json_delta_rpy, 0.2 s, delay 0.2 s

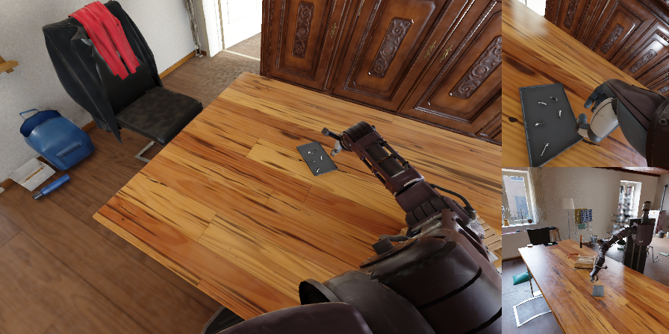R 464 -507 66, 14 13 -98, 56 -83 -3, 6, tips 15 26 91, 15 52 92, 5 37 63, -8 34 55, -18 33 50. Base. Head -24 53. Camera 118 -34 651, 55 -24 -80, -41 -91 0

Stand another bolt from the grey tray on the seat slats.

{"arm": {"position": {"x": 12.3, "y": -0.1, "z": -15.6}, "rotation": {"roll": -0.1, "pitch": -0.2, "yaw": 1.0}}}
